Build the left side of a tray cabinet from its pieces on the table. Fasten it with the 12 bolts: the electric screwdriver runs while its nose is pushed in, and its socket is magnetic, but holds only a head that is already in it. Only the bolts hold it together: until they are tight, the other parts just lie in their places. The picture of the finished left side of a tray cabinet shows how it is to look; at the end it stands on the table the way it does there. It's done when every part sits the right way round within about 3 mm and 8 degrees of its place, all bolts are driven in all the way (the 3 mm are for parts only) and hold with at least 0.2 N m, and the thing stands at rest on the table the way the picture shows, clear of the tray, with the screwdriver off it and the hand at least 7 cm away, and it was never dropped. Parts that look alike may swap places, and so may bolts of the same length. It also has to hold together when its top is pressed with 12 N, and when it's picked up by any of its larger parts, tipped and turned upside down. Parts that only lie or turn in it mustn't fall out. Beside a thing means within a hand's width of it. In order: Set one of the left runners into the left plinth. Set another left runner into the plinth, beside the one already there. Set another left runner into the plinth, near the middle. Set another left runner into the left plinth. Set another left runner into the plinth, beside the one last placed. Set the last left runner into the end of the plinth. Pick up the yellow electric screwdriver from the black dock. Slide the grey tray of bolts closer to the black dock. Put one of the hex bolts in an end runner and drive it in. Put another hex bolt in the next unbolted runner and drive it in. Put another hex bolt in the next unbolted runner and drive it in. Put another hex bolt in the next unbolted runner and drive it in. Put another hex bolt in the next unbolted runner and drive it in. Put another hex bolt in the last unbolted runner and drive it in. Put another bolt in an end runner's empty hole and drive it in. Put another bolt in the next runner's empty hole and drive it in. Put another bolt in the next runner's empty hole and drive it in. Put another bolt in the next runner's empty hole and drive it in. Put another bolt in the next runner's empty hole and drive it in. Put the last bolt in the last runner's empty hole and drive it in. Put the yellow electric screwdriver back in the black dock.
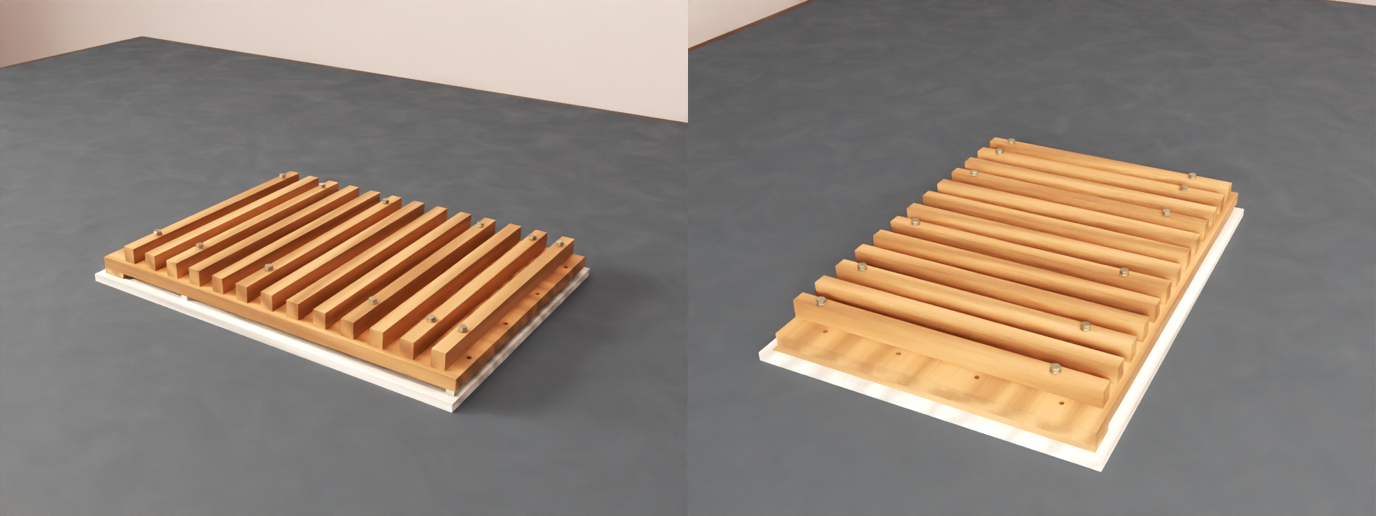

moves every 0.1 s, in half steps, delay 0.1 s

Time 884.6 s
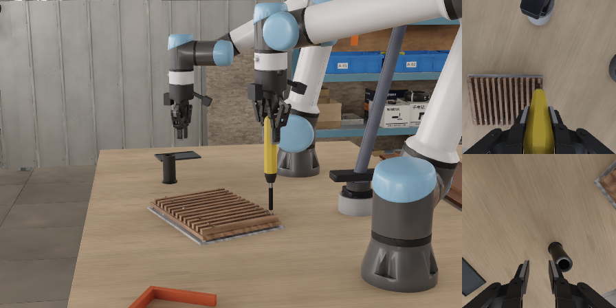C514 R465608742500600500474500404030 L527586624502600501550500413028

hold
hold
hold
hold
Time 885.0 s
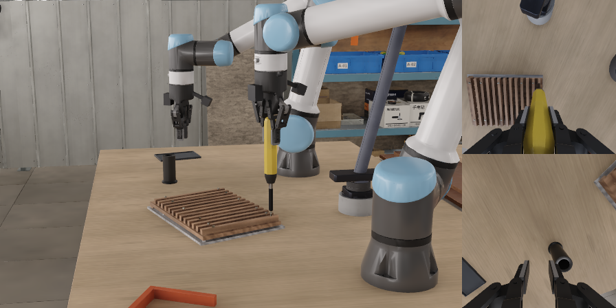C514 R465608742500600500474500404030 L527586624502600501550500413028

L502498500
hold
L502498500
hold
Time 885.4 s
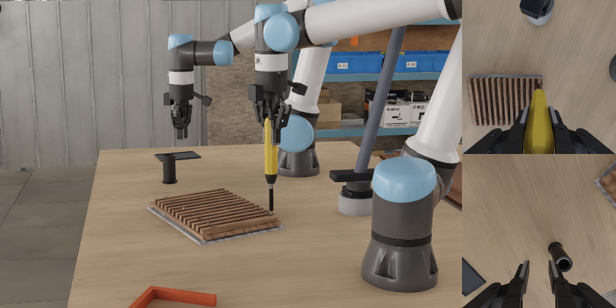C514 R465608742500600500474500404030 L527586624502600501550500413028

hold
hold
hold
L500500500
